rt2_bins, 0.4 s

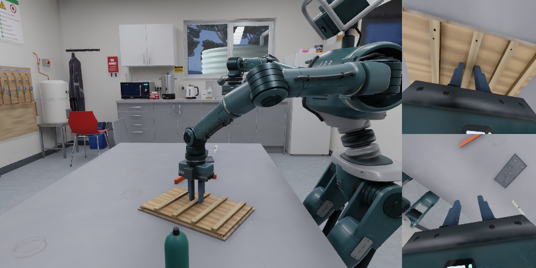R 389 -252 278, 0 0 -100, 82 -57 0, 40. L 534 136 31, 0 1 -100, -87 50 1, 26. Base. Camera 464 944 404, 6 -98 -19, -100 -6 -1

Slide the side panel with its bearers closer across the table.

0 128 128 128 128 128 128 163 128 129 130 128 128 128 177 128 128 128
